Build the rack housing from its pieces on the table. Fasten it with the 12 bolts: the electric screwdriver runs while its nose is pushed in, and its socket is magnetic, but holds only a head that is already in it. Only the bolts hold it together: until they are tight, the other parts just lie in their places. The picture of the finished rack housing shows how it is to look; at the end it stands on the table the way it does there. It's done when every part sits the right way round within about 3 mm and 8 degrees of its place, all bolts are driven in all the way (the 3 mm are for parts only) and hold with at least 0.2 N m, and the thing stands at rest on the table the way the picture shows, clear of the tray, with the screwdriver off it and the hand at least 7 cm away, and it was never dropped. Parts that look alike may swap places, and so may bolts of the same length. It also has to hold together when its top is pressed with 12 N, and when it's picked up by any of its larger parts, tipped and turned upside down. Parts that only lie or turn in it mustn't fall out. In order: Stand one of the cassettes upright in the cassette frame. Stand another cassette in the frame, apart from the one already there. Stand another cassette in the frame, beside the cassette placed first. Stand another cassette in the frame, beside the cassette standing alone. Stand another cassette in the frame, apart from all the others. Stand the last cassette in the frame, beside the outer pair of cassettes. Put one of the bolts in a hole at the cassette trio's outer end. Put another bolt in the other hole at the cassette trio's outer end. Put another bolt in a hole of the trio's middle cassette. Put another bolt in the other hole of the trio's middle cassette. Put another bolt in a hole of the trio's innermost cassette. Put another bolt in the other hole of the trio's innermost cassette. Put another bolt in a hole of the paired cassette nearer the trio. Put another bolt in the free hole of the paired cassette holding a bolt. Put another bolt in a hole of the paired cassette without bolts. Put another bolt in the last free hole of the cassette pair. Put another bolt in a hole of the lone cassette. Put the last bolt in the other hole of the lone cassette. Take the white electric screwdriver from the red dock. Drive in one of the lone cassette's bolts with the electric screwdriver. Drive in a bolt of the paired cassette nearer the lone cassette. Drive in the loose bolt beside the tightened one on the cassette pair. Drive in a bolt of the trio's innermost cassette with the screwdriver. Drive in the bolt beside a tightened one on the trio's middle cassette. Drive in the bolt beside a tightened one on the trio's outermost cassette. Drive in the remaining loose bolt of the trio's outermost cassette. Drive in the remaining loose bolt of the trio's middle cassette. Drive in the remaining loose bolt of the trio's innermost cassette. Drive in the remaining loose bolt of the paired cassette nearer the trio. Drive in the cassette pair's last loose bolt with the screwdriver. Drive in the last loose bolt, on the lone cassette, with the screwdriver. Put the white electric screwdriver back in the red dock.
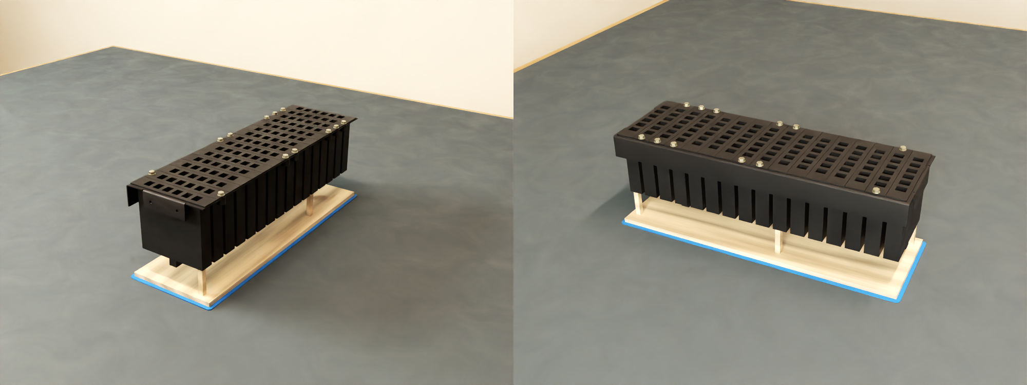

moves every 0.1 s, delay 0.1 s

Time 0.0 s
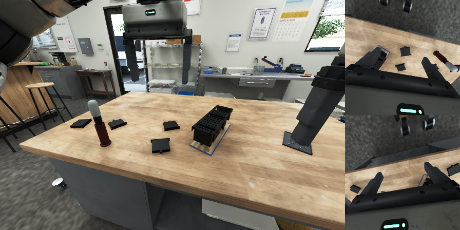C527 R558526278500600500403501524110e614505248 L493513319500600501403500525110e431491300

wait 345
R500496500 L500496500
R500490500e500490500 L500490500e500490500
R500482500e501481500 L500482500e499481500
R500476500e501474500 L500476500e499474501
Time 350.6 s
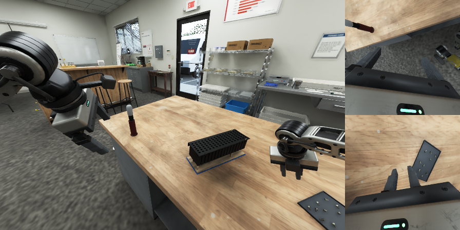C527 R616603321536593498578469446027e616534258 L451551321510591540530536412108e383533281

R523515456493485520500
R521515458496485518500
R518515464498487516500
R514513472499489513500
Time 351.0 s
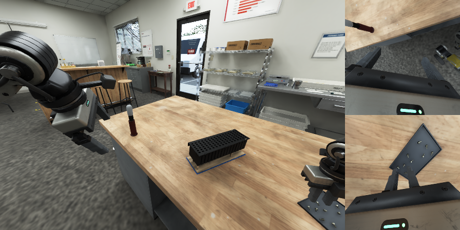C527 R625610303510599496594489467024e626537238 L451551321510591540530536412108e383533281

R510511481500492509500
R507508488501495505500
R504506494500498503500
R502504499
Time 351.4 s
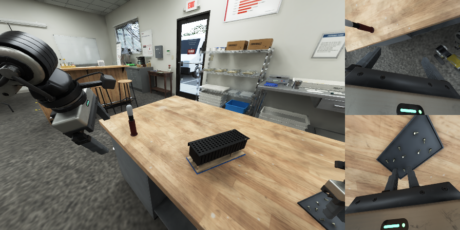C527 R629614296499600497597501477024e628539228 L451551321510591540530536412108e383533281

hold
hold
hold
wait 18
R500500499500500500503
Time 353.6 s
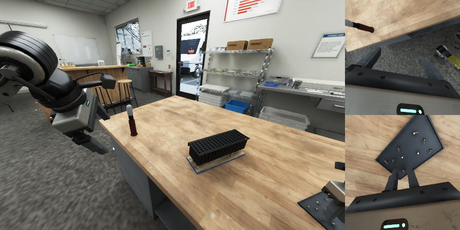C527 R629615296498600496597501477024e628539228 L451551321510591540530536412108e383533281

hold
R500502500500500500489
R500503500
R500505499500500500495
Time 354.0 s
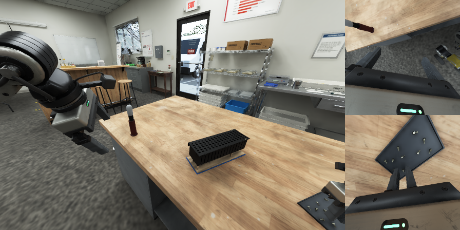C527 R629615296498600496597501477016e628540228 L451551321510591540530536412108e383533282

R501506499
R501506500
R500506501
R500506500
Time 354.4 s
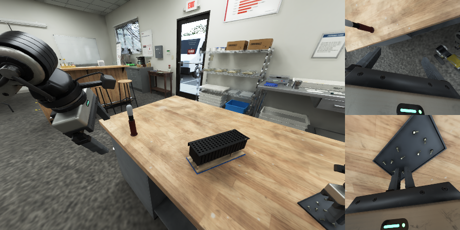C527 R629618295498600496597501477012e628540228 L451551321510591540530536412108e383533281

R500505500
R500504500
R499503500
R499502500
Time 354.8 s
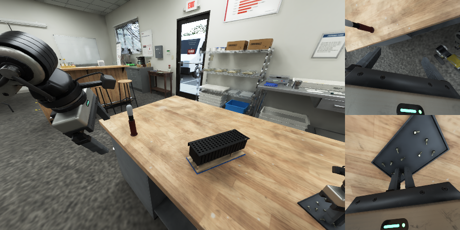C527 R629620295498600496597501477012e628541229 L451551321510591540530536412108e383533281

hold
R500502500500500500488
hold
hold
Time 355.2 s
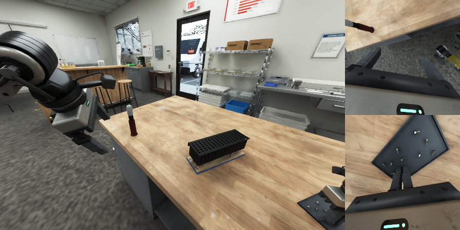C527 R629620295498600497597501477006e628541229 L451551321510591540530536412108e383533282

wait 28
R500501500
R499499500
R499496501500501499500
R499488503500502498500
R498480507501503496500
R494473512501504493500
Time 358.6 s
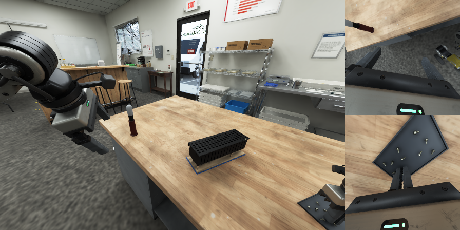C527 R629617296499600497597500475006e628540229 L451551321510591540530536412108e383533281

R491468518501506490500
R488465525502508488500
R486464531504509487500
R482466537505510486500
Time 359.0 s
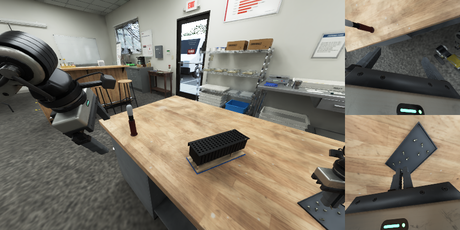C527 R625604303513599498594488467006e627537233 L451551321510591540530536412108e383533282

R479469541506509486500e485485540
R477474544508508487500
R476479545509508487500
R475483546510508488500
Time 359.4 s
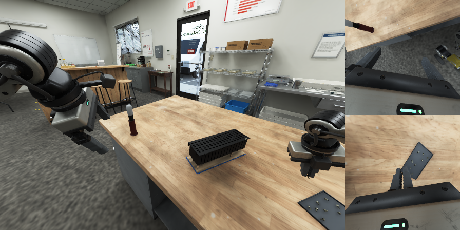C527 R617591320532595504584473453006e621531249 L451550321510591540530536412108e383533282

R475486547511507489500
R475489548512506490500
R474492548512506490500
R473494549514505490500
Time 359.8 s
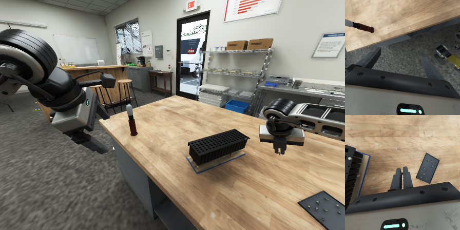C527 R606584340548587513573468440006e609529267 L451550321510591541530536412108e383533282

R472496550516505491500
R473497549517504491500
R474499548519504491500
R475502548522504492500
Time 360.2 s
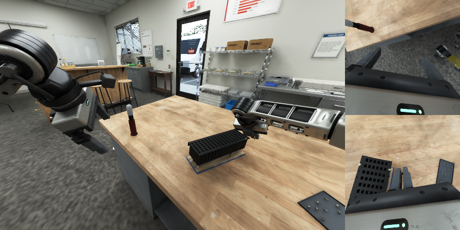C527 R595582360561575526564473428006e591531281 L451550321510591540530536412108e383533282

R477505546523503493500
R480508540522502494500
R484509532520501495500
R489508522516500497500
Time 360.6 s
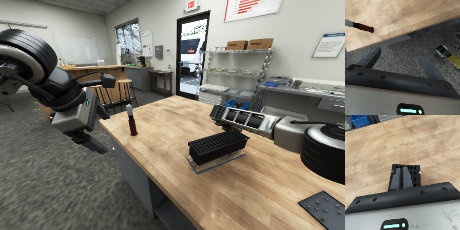C527 R585584379570557543557491419006e571539289 L451550321510591540530536412108e383533282

R494506514511500498500
R498505507506500499500
R499505502
hold
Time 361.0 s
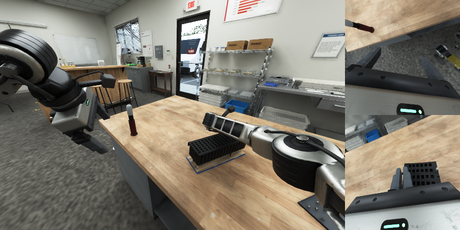C527 R581587386572547552557504418006e562545291 L451550321510591540530536412108e383533282

hold
hold
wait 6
R500501500
R500502501
